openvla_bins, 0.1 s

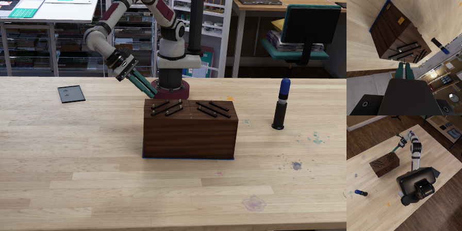R -69 -73 1365, 71 66 23, 59 -74 33, 6. Camera 808, 4 -88 -48

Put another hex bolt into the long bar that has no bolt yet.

146 130 124 116 119 116 1
